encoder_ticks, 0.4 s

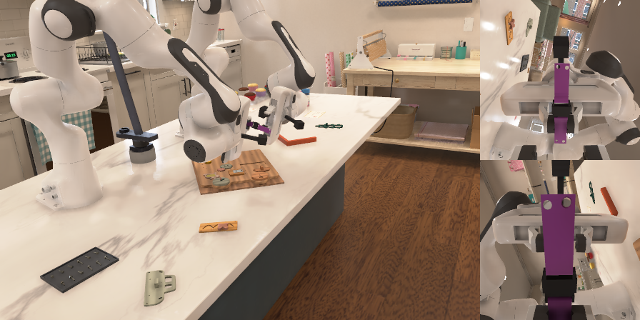R joints -27 30 46 134 96 65 -55, 500 -25 200, 0 100 0, -26 0 -97, 16. L joints 29 26 -17 131 106 90 -49, 528 52 192, 0 -100 0, 26 0 97, 36. Camera 1167 -1151 567, -50 80 -35, 86 51 -6
1744,2392,2568,3568,3135,2788,1424,16,2382,2339,1859,3536,3253,3074,1487,36

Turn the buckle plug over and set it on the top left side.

1744,2392,2568,3568,3136,2788,1424,13,2385,2339,1863,3534,3258,3070,1485,36
